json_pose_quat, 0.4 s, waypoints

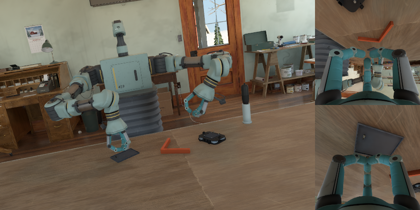R 512 -77 800, 8 7 -99, -25 97 5, 0, tips 0 -8 131, 7 4 131, -6 4 131. L 502 259 904, -14 -57 -81, 94 18 -29, 12, tips 0 14 133, 12 -7 133, -12 -7 132. Base. Camera 1581 8 1247, -97 9 -24, 13 98 -15
{"right": {"position": [0.512, -0.077, 0.800], "rotation": [0.046, -0.126, 0.990, 0.030], "gripper": 0.000, "thumb": [0.000, -0.008, 0.131], "index": [0.007, 0.004, 0.131], "middle": [-0.006, 0.004, 0.131]}, "left": {"position": [0.502, 0.259, 0.904], "rotation": [0.120, 0.576, 0.757, -0.284], "gripper": 0.012, "thumb": [0.000, 0.014, 0.133], "index": [0.012, -0.007, 0.133], "middle": [-0.012, -0.007, 0.132]}, "base": [0.000, 0.000, 0.000]}

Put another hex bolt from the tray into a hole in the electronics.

{"right": {"position": [0.509, -0.034, 0.816], "rotation": [0.104, -0.431, 0.894, 0.062], "thumb": [0.000, -0.007, 0.131], "index": [0.004, 0.003, 0.130], "middle": [-0.005, 0.003, 0.129]}, "left": {"position": [0.499, 0.232, 0.883], "rotation": [0.119, 0.573, 0.760, -0.282], "index": [0.012, -0.006, 0.132], "middle": [-0.012, -0.007, 0.133]}, "base": [0.000, 0.001, 0.000]}
